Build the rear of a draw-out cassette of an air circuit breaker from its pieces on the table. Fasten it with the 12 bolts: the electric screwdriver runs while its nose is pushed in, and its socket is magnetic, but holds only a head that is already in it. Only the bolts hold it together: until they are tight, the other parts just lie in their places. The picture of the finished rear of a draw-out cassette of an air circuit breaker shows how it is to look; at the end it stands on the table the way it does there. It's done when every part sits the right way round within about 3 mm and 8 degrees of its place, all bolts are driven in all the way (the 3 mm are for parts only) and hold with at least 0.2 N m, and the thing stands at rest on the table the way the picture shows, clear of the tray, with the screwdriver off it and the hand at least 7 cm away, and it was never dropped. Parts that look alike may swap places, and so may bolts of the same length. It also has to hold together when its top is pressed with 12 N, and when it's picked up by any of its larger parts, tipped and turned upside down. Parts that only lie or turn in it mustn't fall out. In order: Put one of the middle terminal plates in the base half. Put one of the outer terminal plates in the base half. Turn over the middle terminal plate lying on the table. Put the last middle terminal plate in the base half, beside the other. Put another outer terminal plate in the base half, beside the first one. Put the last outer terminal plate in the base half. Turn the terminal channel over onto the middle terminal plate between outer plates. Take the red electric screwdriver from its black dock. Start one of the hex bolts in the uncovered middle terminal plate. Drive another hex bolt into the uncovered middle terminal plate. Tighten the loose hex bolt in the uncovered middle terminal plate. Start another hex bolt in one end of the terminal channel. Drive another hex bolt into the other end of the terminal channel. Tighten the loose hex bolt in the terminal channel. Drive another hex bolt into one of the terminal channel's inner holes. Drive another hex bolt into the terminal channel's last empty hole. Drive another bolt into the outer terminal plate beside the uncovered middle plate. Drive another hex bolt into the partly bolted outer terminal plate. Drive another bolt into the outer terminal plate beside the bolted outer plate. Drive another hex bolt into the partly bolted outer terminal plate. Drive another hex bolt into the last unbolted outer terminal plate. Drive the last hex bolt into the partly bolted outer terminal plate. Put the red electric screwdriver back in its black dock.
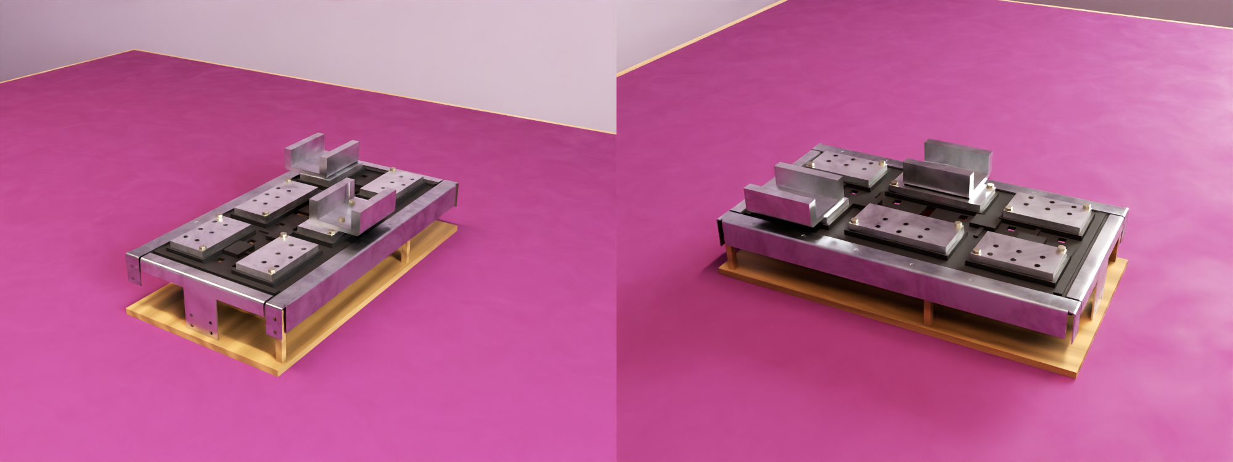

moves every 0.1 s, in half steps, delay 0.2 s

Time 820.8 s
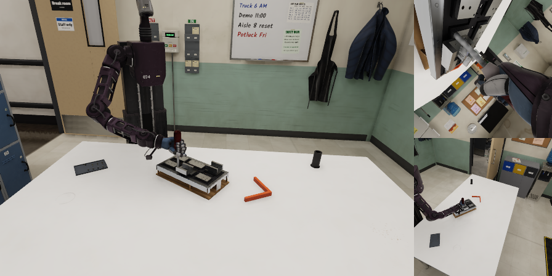C524 R478631490571506430568518571000t531555585i516529561m505527561r493523558l482523558e374600529

hold
hold
R500506502i502509484m500509485
hold
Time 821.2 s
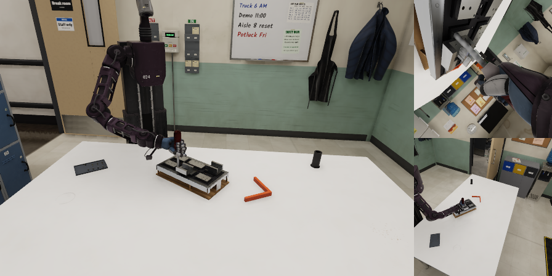C524 R478631490572505430568518571000t531555585i516529561m505527561r493523558l482523558e375600529

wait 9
Rt498504498
Re503518520
Rl499511479
R500504502
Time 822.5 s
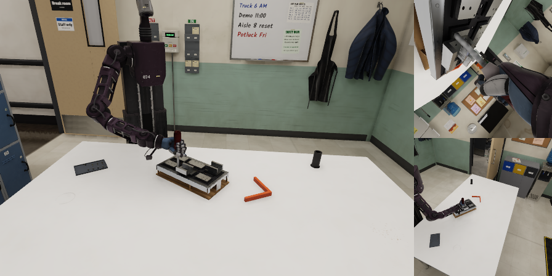C524 R478631490571506430568518571000t531555585i516529561m505527561r493523558l482523558e375600529

R500500502
R500498502
R500496502
R500494502
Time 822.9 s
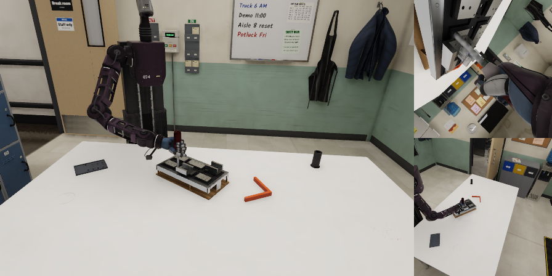C524 R478631490571506430568518571000t531555585i516529561m505527561r493523558l482523558e375601530

R500488502r499513488
R503480503
R503476503
R501484504
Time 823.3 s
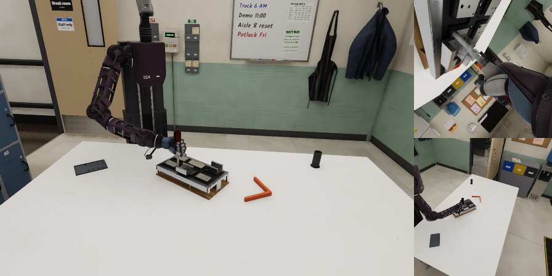C524 R478630490571505430568518571000t531555585i516529561m505527561r493523558l483523558e374601530

R500490502t498503498
Rr498513488
R500498502
hold
